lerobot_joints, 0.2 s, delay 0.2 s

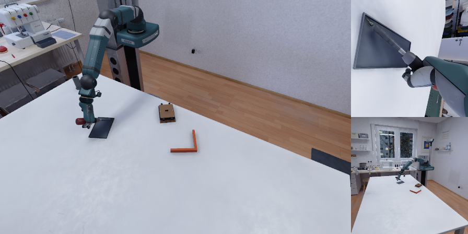R joints 76 72 57 11 -63, 222 -744 41, -45 -42 -79, 85 -47 -23, 0, tips 35 65 102, 21 40 64, 5 40 63. Torso joints 641. Base. Camera 942 -1101 780, -31 63 -71, 89 46 2
{"j1.pos": 75.9, "j2.pos": 71.9, "j3.pos": 57.1, "j4.pos": 11.1, "j5.pos": -63.2, "grip.pos": 0, "thumb_x.pos": 34.7, "thumb_y.pos": 64.8, "thumb_z.pos": 102.4, "index_x.pos": 20.6, "index_y.pos": 39.7, "index_z.pos": 64.5, "middle_x.pos": 5.5, "middle_y.pos": 40.1, "middle_z.pos": 63.5, "t1.pos": 640.8, "forward.pos": 0.0, "left.pos": 0.0, "turn_left.pos": 0.0}

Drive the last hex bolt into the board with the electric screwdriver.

{"j1.pos": 75.8, "j2.pos": 72.0, "j3.pos": 56.8, "j4.pos": 11.3, "j5.pos": -62.9, "grip.pos": 0, "thumb_x.pos": 34.2, "thumb_y.pos": 65.6, "thumb_z.pos": 102.0, "index_x.pos": 21.2, "index_y.pos": 49.0, "index_z.pos": 57.8, "middle_x.pos": 5.8, "middle_y.pos": 46.5, "middle_z.pos": 59.1, "t1.pos": 640.9, "forward.pos": 0.2, "left.pos": 0.0, "turn_left.pos": 0.0}
